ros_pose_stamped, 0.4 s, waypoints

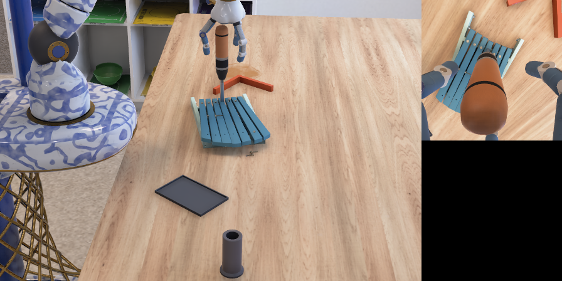R 439 322 201, 0 8 -100, 99 16 1, 96, tips 0 -56 147, 48 28 147, -48 28 147. Base. Camera 531 -1468 903, -7 87 -48, 100 8 0
pose: {position: {x: 0.4386, y: 0.3221, z: 0.2011}, orientation: {x: -0.649, y: -0.760, z: -0.031, w: 0.027}}
gripper: {position: 0.0959}
thumb: {thumb_x: 0.0000, thumb_y: -0.0561, thumb_z: 0.1468}
index: {index_x: 0.0484, index_y: 0.0281, index_z: 0.1467}
middle: {middle_x: -0.0483, middle_y: 0.0280, middle_z: 0.1467}
base: {forward: 0.0000, left: 0.0000, turn_left: 0.000}

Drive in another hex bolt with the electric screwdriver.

pose: {position: {x: 0.4387, y: 0.3223, z: 0.1957}, orientation: {x: -0.649, y: -0.760, z: -0.031, w: 0.027}}
gripper: {position: 0.0965}
thumb: {thumb_x: 0.0000, thumb_y: -0.0563, thumb_z: 0.1468}
index: {index_x: 0.0487, index_y: 0.0284, index_z: 0.1467}
middle: {middle_x: -0.0486, middle_y: 0.0282, middle_z: 0.1467}
